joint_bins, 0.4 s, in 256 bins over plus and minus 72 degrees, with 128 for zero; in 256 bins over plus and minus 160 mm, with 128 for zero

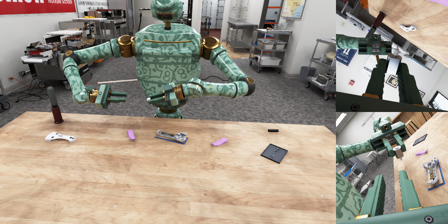R joints 75 71 -91 106 -18 65 -106, 431 -181 943, 0 100 0, 87 0 -50, 22. L joints 67 37 -69 113 111 -38 -8, 450 -47 947, 2 -95 -30, 93 13 -34, 19. Torso joints 245. Base. Camera 1311 100 1326, -89 -7 -45, -8 100 1

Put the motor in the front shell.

128 128 128 128 128 128 128 51 153 127 110 128 115 94 148 0 128 128 128 128
